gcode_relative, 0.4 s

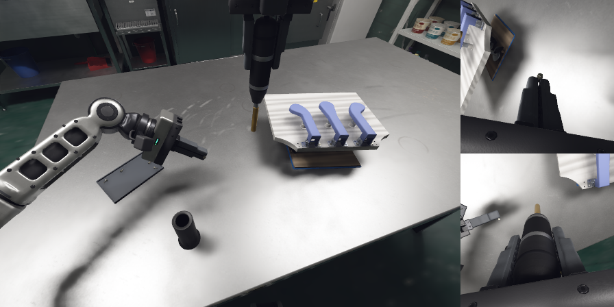R 466 -84 1066, 1 0 -100, -3 -100 0, 37. L 458 41 850, -3 -83 -55, -28 54 -79, 2. Base. Head -4 48. Camera 119 -6 1221, 67 -5 -74, -7 -100 0

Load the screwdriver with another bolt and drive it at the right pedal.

T1 G91 G1 X4.5 Y41.0 Z-1.4 A-0.5 B1.0 C0.2 S26.6
T2 G91 G1 X1.0 Y-25.5 Z10.9 A-4.1 B26.5 C13.8 S0.1
